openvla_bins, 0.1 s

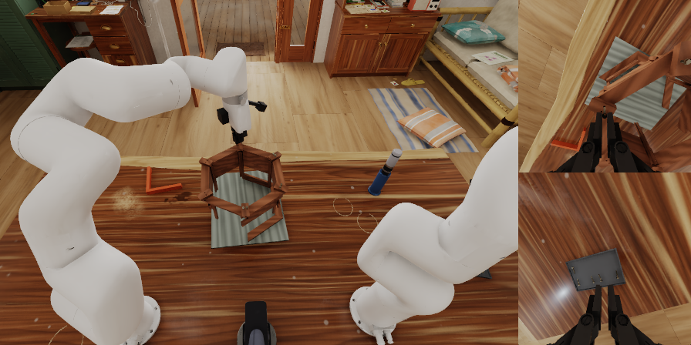R 687 135 756, -17 73 66, 45 -54 71, 8. L -70 -123 847, 0 64 77, 53 65 -54, 6. Camera 804, 0 -64 -77

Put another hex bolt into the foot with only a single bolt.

135 136 136 137 120 122 26 128 128 128 128 128 128 1
